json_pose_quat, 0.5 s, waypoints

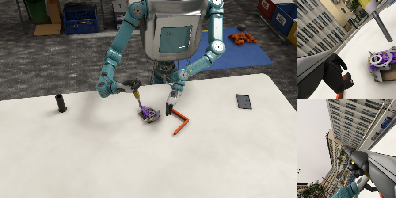R 526 -285 1036, -32 88 36, 95 32 6, 0, tips 68 94 79, 22 39 71, 5 34 59. L 613 -155 824, 30 -17 -94, -83 45 -34, 4, tips 17 -33 107, 18 -61 108, 6 -43 74. Base. Camera 1457 -476 1876, -67 16 -72, 20 98 4
{"right": {"position": [0.526, -0.285, 1.036], "rotation": [0.661, -0.310, -0.471, -0.495], "gripper": 0.000, "thumb": [0.068, 0.094, 0.079], "index": [0.022, 0.039, 0.071], "middle": [0.005, 0.034, 0.059]}, "left": {"position": [0.613, -0.155, 0.824], "rotation": [0.086, -0.504, 0.846, -0.152], "gripper": 0.004, "thumb": [0.017, -0.033, 0.107], "index": [0.018, -0.061, 0.108], "middle": [0.006, -0.043, 0.074]}, "base": [0.000, 0.000, 0.000]}

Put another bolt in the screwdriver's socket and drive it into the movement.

{"right": {"position": [0.516, -0.245, 1.062], "rotation": [0.621, -0.358, -0.527, -0.456], "thumb": [0.064, 0.096, 0.080], "index": [0.022, 0.041, 0.064], "middle": [0.005, 0.038, 0.055]}, "left": {"position": [0.601, -0.036, 0.847], "rotation": [0.058, -0.596, 0.786, -0.154], "thumb": [0.018, -0.033, 0.107], "index": [0.018, -0.060, 0.108]}}
